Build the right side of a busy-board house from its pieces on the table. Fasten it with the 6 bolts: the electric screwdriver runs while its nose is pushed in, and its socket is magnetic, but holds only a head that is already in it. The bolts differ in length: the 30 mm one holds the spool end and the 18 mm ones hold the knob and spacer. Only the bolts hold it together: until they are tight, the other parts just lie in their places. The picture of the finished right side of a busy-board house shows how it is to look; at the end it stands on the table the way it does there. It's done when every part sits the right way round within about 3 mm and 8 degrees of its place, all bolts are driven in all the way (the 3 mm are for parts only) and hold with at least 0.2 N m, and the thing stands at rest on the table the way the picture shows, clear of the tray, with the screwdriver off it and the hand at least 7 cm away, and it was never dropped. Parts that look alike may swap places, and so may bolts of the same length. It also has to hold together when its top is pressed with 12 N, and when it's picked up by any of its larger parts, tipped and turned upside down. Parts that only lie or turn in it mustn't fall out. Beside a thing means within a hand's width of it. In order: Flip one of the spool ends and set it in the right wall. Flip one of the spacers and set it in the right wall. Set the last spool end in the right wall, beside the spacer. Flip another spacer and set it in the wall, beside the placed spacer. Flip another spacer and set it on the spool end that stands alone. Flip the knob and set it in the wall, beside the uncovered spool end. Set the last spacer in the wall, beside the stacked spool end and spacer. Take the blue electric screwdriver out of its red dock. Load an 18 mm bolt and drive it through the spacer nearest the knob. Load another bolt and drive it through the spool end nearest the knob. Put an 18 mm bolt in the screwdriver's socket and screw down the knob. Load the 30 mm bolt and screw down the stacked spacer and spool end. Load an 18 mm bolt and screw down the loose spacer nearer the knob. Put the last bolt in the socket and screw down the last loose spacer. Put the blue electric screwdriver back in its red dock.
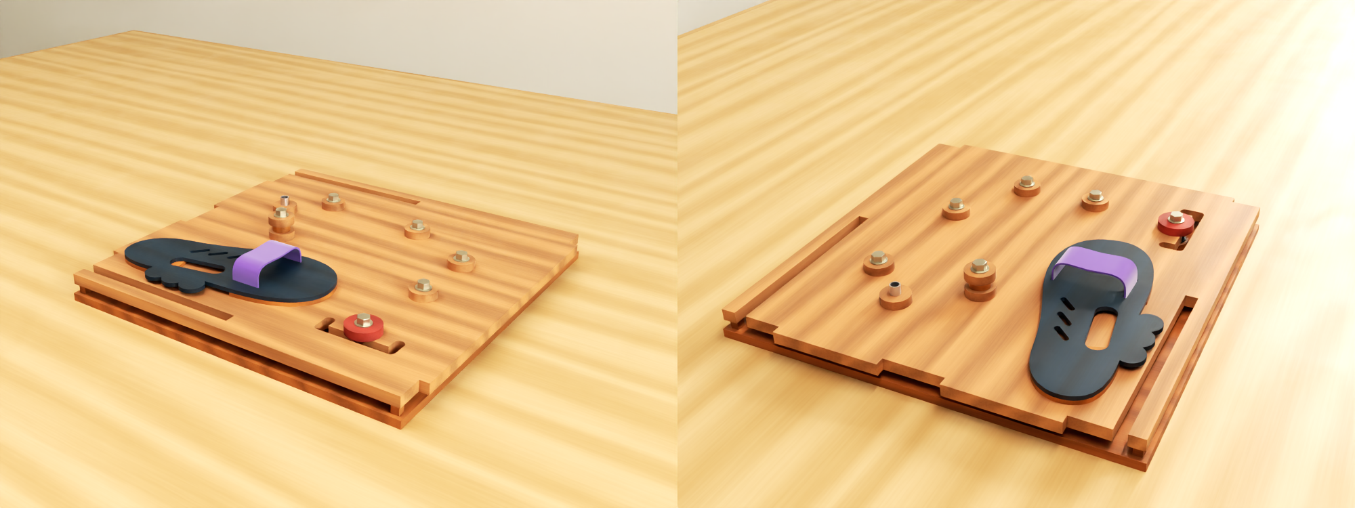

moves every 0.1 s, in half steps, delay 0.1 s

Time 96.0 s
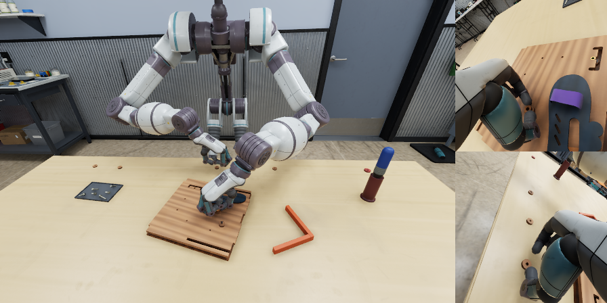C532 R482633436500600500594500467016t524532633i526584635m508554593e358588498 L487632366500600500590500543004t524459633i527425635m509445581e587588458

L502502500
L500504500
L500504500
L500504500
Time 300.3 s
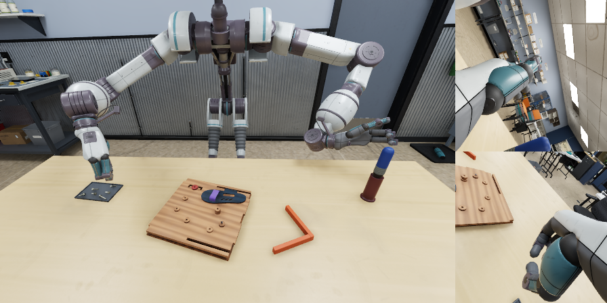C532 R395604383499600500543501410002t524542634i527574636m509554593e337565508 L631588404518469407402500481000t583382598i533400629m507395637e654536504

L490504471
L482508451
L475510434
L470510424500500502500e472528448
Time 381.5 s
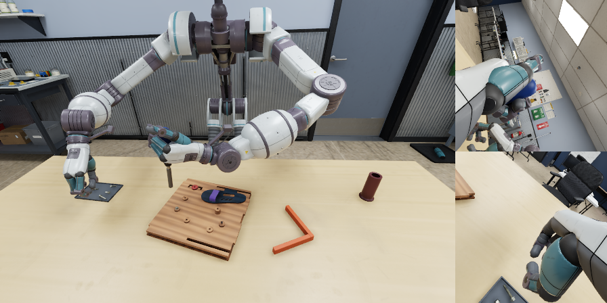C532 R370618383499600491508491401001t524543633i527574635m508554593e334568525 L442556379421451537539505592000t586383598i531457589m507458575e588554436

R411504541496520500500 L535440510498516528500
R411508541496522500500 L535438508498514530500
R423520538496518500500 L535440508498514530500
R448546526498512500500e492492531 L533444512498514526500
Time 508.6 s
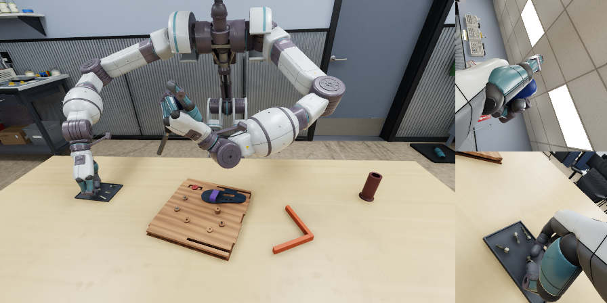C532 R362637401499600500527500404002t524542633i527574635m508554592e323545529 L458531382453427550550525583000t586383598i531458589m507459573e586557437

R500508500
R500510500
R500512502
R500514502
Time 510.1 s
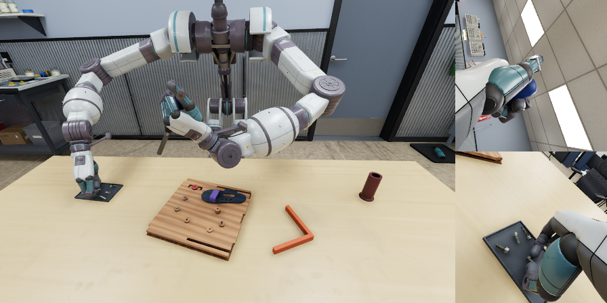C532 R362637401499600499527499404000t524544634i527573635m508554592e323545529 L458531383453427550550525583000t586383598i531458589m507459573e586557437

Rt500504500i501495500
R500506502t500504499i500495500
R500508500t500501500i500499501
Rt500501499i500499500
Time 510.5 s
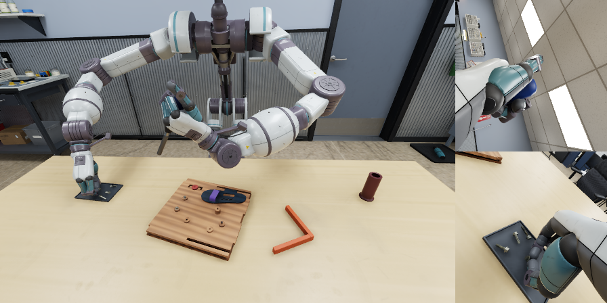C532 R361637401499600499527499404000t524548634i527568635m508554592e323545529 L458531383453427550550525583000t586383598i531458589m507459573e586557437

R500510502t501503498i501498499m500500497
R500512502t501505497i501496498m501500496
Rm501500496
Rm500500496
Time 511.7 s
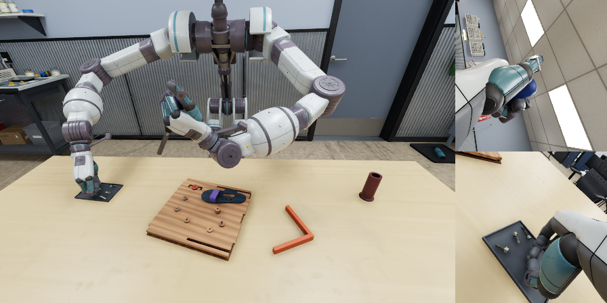C532 R361637400500600499527499404000t524548632i528567634m509556579e323545529 L458531383453427550550525583000t586383598i531458589m507459573e586557437

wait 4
R500510504t500503499
R500504504i500497499
R500496502
R500486502t501502500
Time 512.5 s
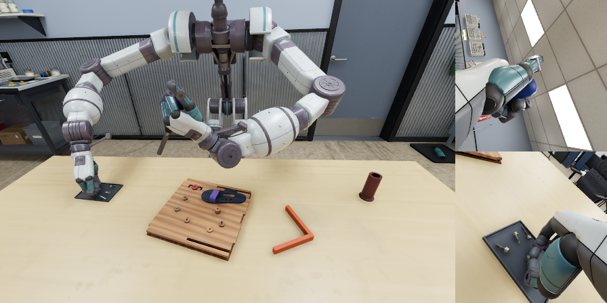C532 R362637401500600499527499404000t524549632i528567635m509556579e323545529 L458531382453427550550525583000t586383598i531458589m507459573e586557437

R500476502
R502470502
R502476500m500500501
R500488500t500502499
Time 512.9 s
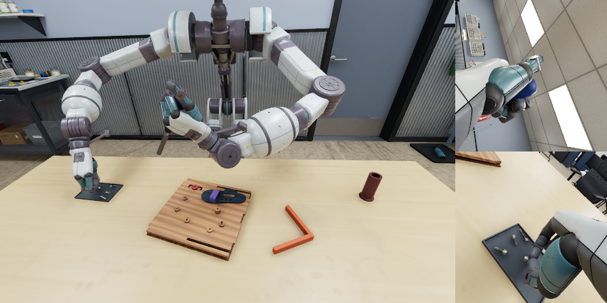C532 R362632401499600499527500404000t525549633i528567635m509556579e322542530 L458531383453427550550525583000t586383598i531458589m507459573e586557437

hold
Rm500500501
hold
hold
hold
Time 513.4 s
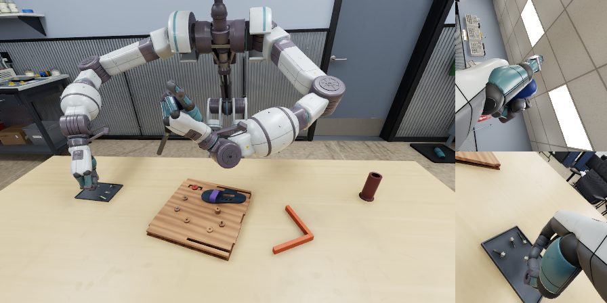C532 R362631401499600500527500404000t525549633i528567635m509556580e322542530 L458531382453427550550525583000t586383598i531458589m507459573e586557437

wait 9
Rt500502500
hold
hold
hold
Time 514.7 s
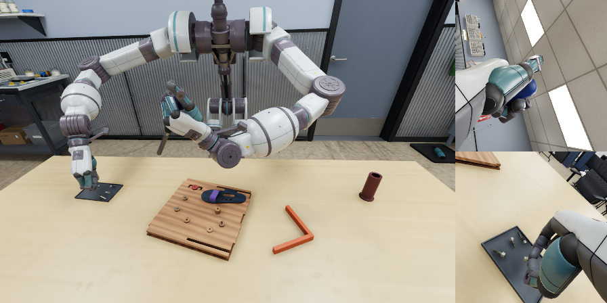C532 R362631401499600500527500404000t524549633i528567635m509556580e322542530 L458531382453427550550525583000t586383598i531458589m507459573e586557437

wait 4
Ri501496498
hold
hold
hold
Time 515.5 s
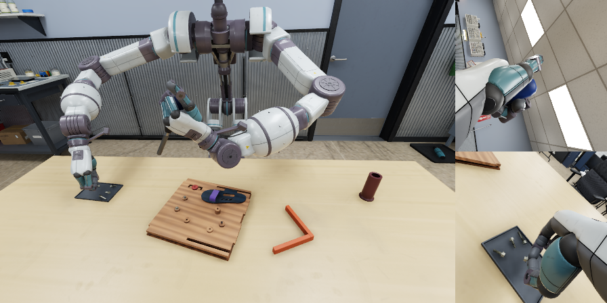C532 R362631401499600500527500404000t524549633i528567635m509556580e322542530 L458531382453427550550525583000t586383598i531458589m507459573e586557437

hold
hold
hold
hold
Rt500501499
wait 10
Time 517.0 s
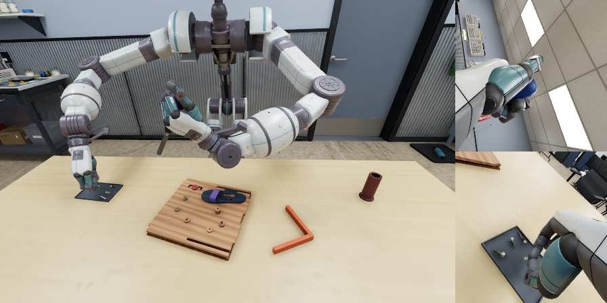C532 R362631401499600500527500404000t524548633i528566635m509556580e322542530 L458531382453427550550525583000t586383598i531458589m507459573e586557437

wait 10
R500494500t500504499i501496497
R500476500i501495497m500500499
R504456498500500498500
R514434493502500494500
R527430488505502486500m500500499
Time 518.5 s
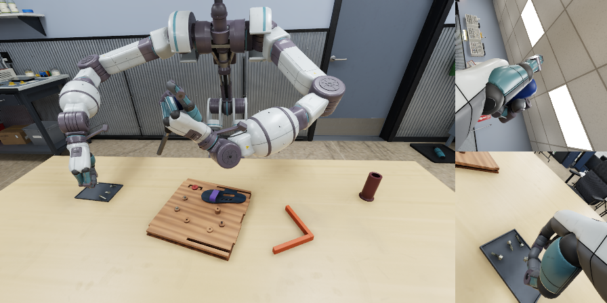C532 R362625401500600500527500404000t524548633i528567635m509556579e321539530 L457531382453427550550525583000t586383598i531458589m507459573e586557437

R549446480506506475500
R566468475510508469500
R568474473510508467500
R568476475510506465500
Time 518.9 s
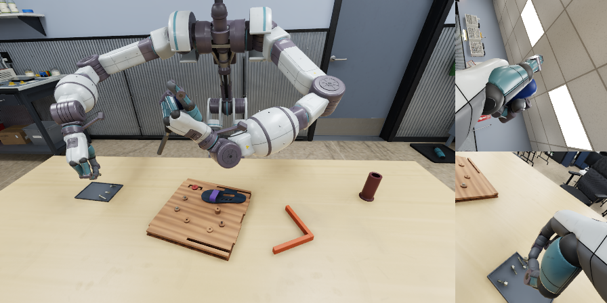C532 R375614396519598504523500403000t524548633i528567635m509556579e323543525 L458531383453427550550525583000t586383598i531458589m507459573e586557437

R567478477510506465500e514526471
R566476475508508465500
R568474475508508465500
R569478477510506465500i501494496
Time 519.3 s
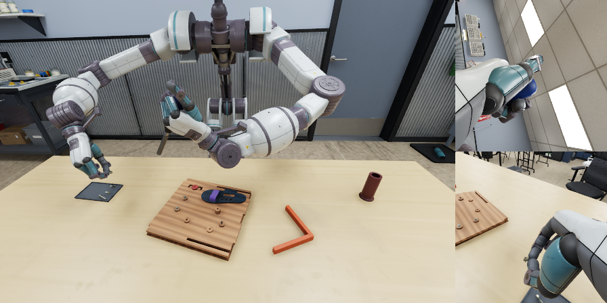C532 R390608391543590509518501402000t524548633i528567635m509556579e327549519 L458531383453427550550525583000t586383598i531458589m507459573e586557437

R568478475510508465500
R570482475508508467500
R571482477508508467500
R571480477508508465500
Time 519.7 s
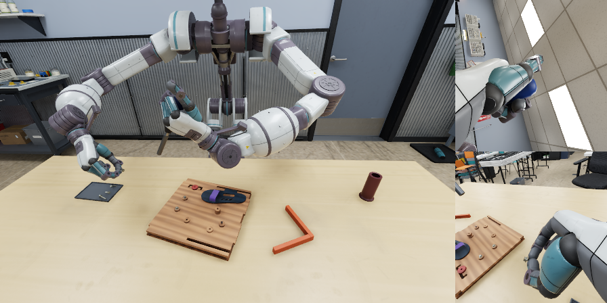C532 R407603386565575512513504401000t524548633i528567635m509556579e332558513 L457531382453427550550525583000t586383598i531458589m507459573e586557437

R571480477508508465500e526536476
R571480477510508465500
R569476477510508467500
R569480477508506467500
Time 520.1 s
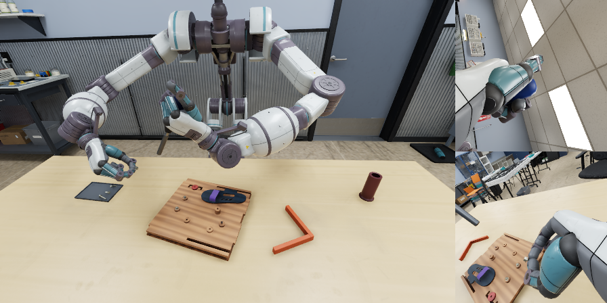C532 R423598381583555512509509401000t524548633i528567635m509556579e338566507 L458531382453427550550525583000t586383598i531458589m507459573e586557437

R568480475508506467500
R565478477508508471500
R551466486505506482500e515512483
R538458495501502490500
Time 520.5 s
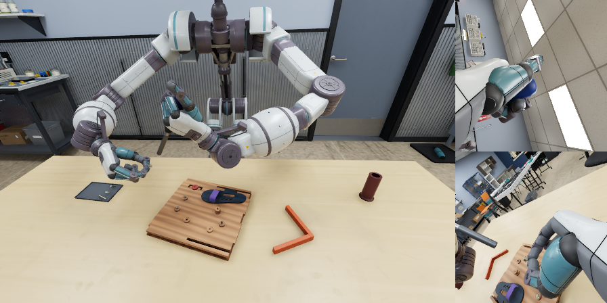C532 R438592376593535511507513401000t524548633i528567635m509556579e345573502 L458531382453427550550525583000t586383598i531458589m507459573e586557437

R524462498
R516474499
hold
R502496500
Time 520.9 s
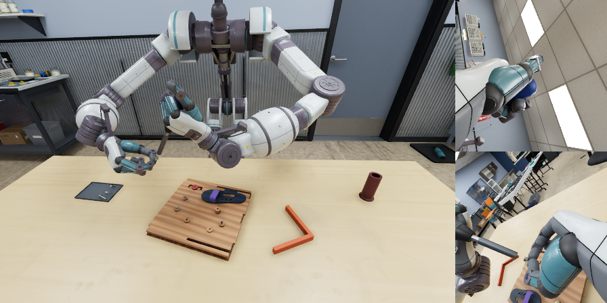C532 R443585375594532511507513401000t524548633i528566635m509556579e345572500 L458531383453427550550525583000t586383598i531458589m507459573e586557437

hold
hold
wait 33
Rt501504499
hold
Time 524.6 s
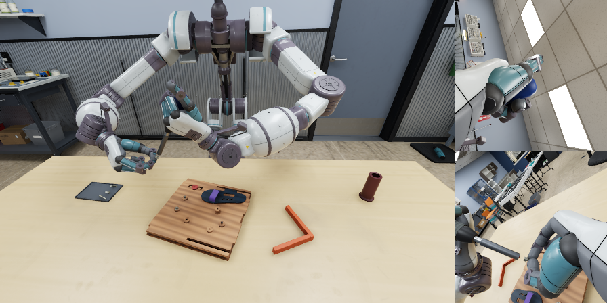C532 R443585375594532511507513401000t524548633i528567635m509556579e344572501 L458531382453427550550525583000t586383598i531458589m507459573e586557437

hold
hold
R500498500i501493495
R502496500t501509496i502489493m500500501
R504492500t502513493i503486490
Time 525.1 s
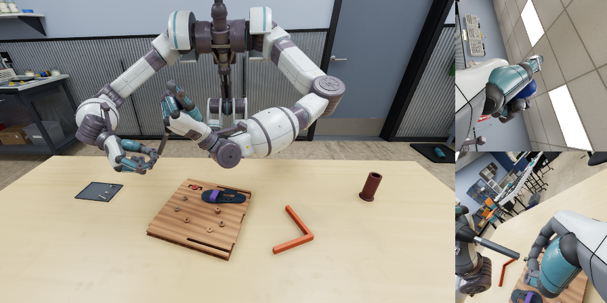C532 R443584375594532511507513401000t524549633i528567635m509556579e344571500 L458531382453427550550525583000t586383598i531458589m507459573e586557437

R506490500
R506490500t502514494i502485490
R504494500m500500499
R502496500
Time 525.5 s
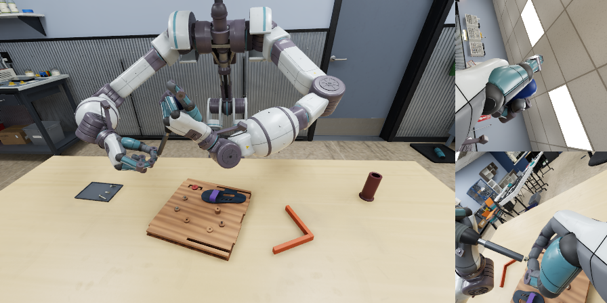C532 R444582375594532511507513401000t524549634i528567635m509556579e344571500 L458531382453427550550525583000t586383598i531458589m507459573e586557437

R502498500t502513493
hold
hold
hold
hold
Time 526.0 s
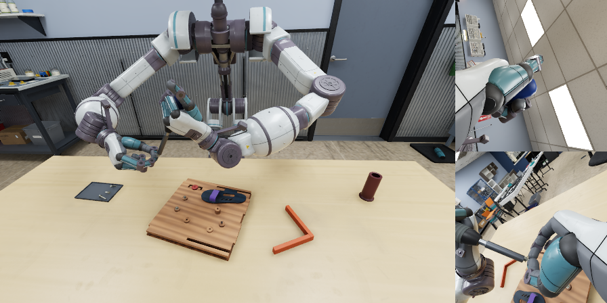C532 R444582375594532511507513401000t524549634i528567636m509556579e344571500 L458531382452428550550525583000t586383598i531458589m507459573e586557437

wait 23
Ri503484488
hold
Ri503484489
hold
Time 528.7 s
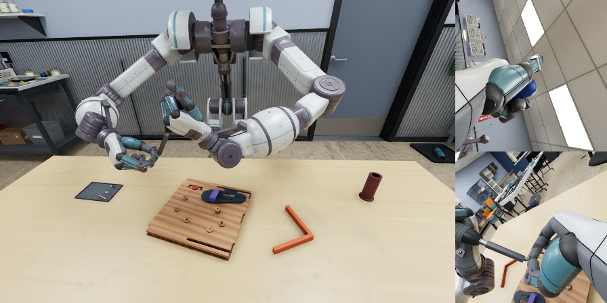C532 R444582375594532511507513401000t524549634i528567636m509556579e344571500 L458531382452428550550525583000t586383598i531458589m507459573e587557437

hold
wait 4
R500500502
R500502506
R501502508
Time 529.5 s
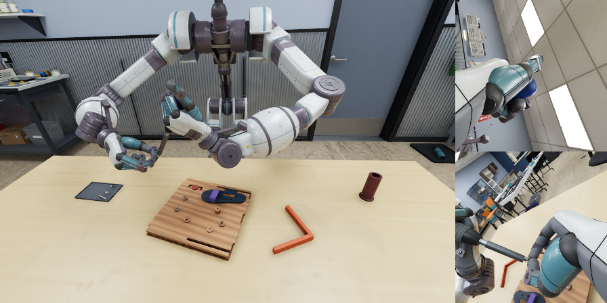C532 R444582375594532511507513401000t524549634i528567636m509556579e344571500 L458531382452428550550525583000t586383598i531458589m507459573e586557437

R500500506
hold
Rt503513494
R500500498
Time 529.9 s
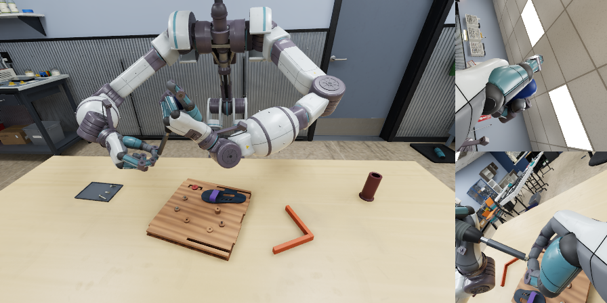C532 R444582376594532511507513401000t524549634i528567636m509556579e344571500 L458531382453427550550525583000t586383598i531458589m507459573e586557437

hold
hold
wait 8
Ri504484488
hold
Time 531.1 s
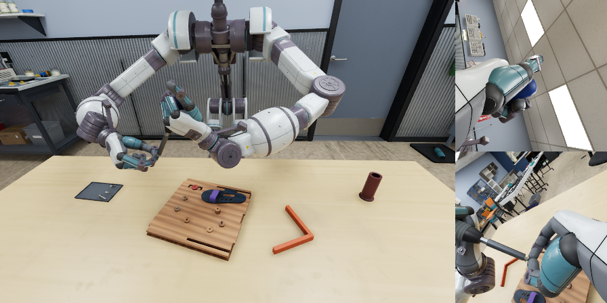C532 R444582376594532511507513401000t524549634i528567636m509556579e344571500 L458531382453427550550525583000t586383598i531458589m507459573e586557437

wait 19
Rt502512494
hold
hold
hold
hold
hold
hold
hold
hold
R500498498
R498498496
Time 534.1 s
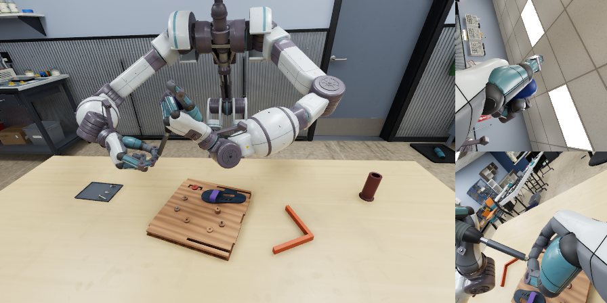C532 R444582375594532511507513401000t524549634i528567636m509556579e344571500 L458531382453427550550525583000t586383598i531458589m507459573e586557437

hold
R498498498
hold
hold
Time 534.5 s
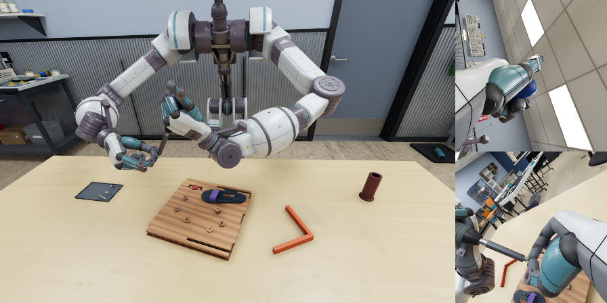C532 R444582375594532511507513401000t524549634i528567636m509556579e344571500 L458531382453427550550525583000t586383598i531458589m507459573e586557437

R502500502
hold
R502500502
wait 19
Ri504484487
hold
hold
hold
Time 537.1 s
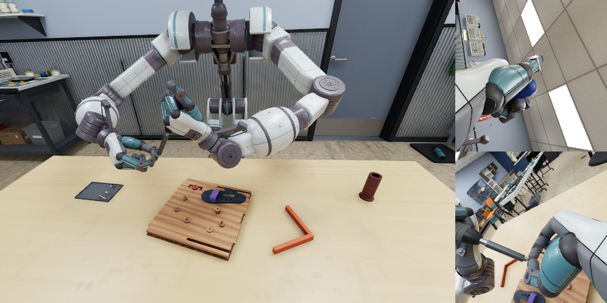C532 R444582375594532511507513401000t524549634i528567635m509556579e344571500 L458531382453428550550525583000t586383598i531458589m507459573e586557437

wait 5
R500500502
R500502504
hold
R502500502
R502500502
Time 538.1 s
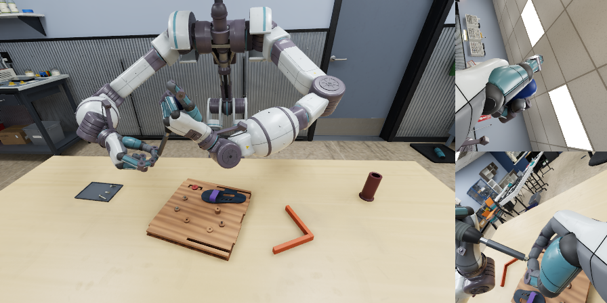C532 R444582376594532511507513401000t524549634i528567635m509556579e344571500 L457531382453427550550525583000t586383598i531458589m507459573e586557437

R500500500t502512495
R500498498
R502494496
R504494496
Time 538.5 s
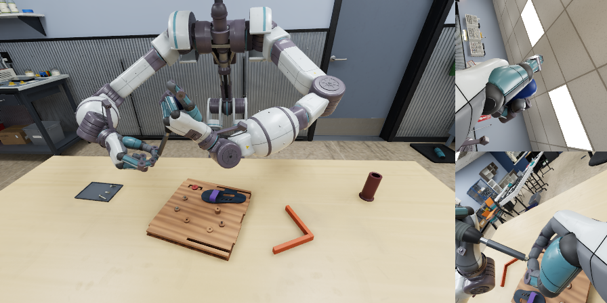C532 R444582375594532511507513401000t524549634i528567635m509556579e344571500 L458531382453428550550525583000t586383598i531458589m507459573e586557437

R506492498
R506492500
R508492499
R508492499e498492494
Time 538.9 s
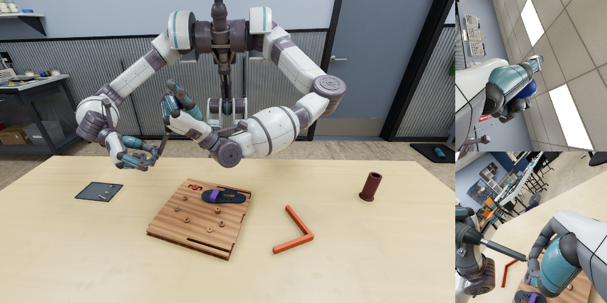C532 R445581375594532511507513401000t524549634i528567636m509556579e345571499 L458530382452428550550525583000t586383598i531458589m507459573e587556437

hold
R506494500
R504494500
R502494500
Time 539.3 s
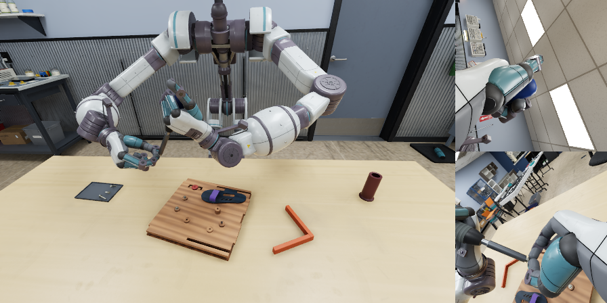C532 R446581375594532511507513401000t523549634i528567636m509556579e344570499 L458530382451429550550525583000t586383598i531458589m507459573e587556437

R500496500
hold
hold
hold
hold
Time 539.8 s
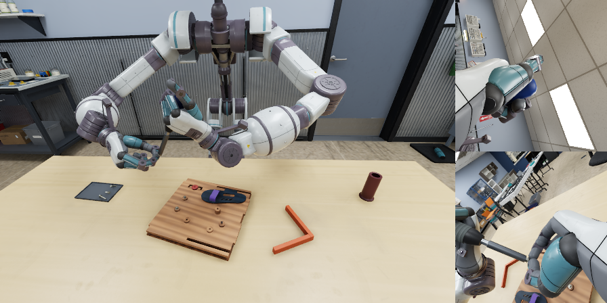C532 R445581375594532511507513401000t523549634i528567636m509556579e344570499 L458530382452428550550525583000t586383598i531458589m507459573e587556437

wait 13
Ri504483487
hold
hold
hold
hold
hold
hold
hold
hold
hold
hold
hold
hold
R500498502
R492502505
R488506505
R490508503
R494508502
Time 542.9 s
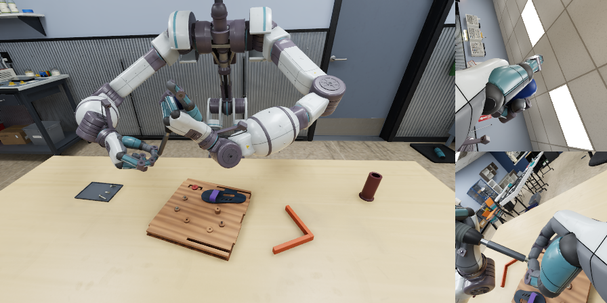C532 R444582375594532510507513401000t524549634i528567636m509556579e344570500 L457531383452428550550525583000t586383598i531458589m507459573e586557437

R496506502
R498504500
R500502500
hold
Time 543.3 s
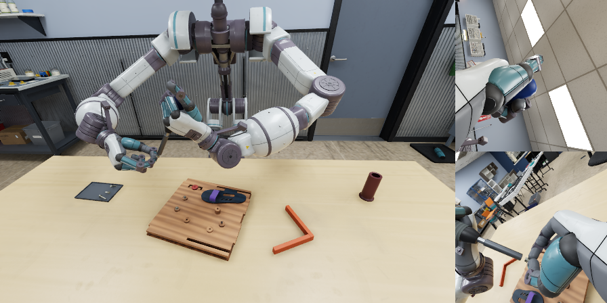C532 R443583375594532511507513401000t524549634i528567636m509556579e344571501 L458531382453427550550525583000t586383598i531458589m507459573e586557437

Rt503512495
hold
hold
hold
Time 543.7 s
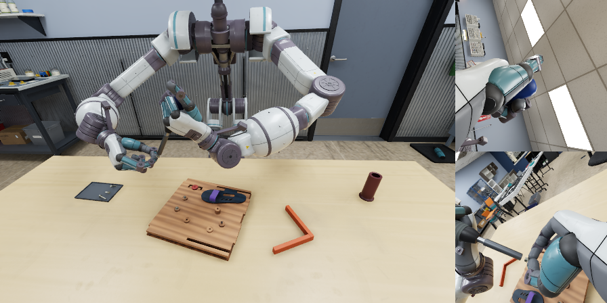C532 R443583375594532511507513401000t524549634i528567635m509556579e344571501 L458531382453427550550525583000t586383598i531458589m507459573e586557437

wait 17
R500500500500500498500
R500500500500500496500
R502500500500500496500
R502498500500500496500
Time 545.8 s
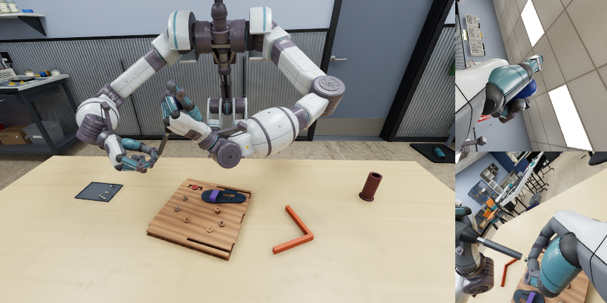C532 R443583375595530511507513401000t524549634i528567635m509556579e345572501 L457531382453427550550525583000t586383598i531458589m507459573e586557437

R502498500500500496500
R502498500500500496500
R502498500500500496500
R500500502500500496500
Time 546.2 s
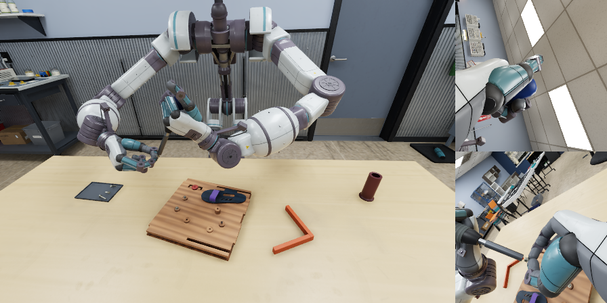C532 R444583375596528510507512401000t524549634i528567635m509556579e345573501 L458531382453427550550525583000t586383598i531458589m507459573e586557437

R500500500500502496500
R502500498500502496500
R502498500500500496500
R502498500
